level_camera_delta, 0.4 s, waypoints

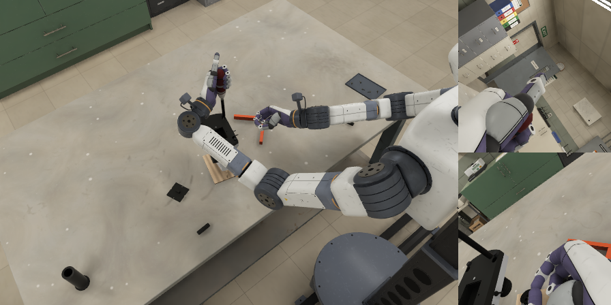R 30 974 802, -88 39 -29, -22 22 95, 0, tips 18 42 106, 19 53 107, 7 43 68, -10 42 60, -21 40 54. L -21 771 850, 94 -19 27, 29 13 -95, 0, tips 68 -94 79, 22 -39 77, 5 -36 73, -11 -33 68, -29 -43 73. Base. Camera 1165, -5 81 58, 100 6 0

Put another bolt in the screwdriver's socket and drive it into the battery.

R500500500t500501499i500499499m500500500r500500500l500500500 L500484499500500500500t496498501i500500496m500499494r499499495l500500499
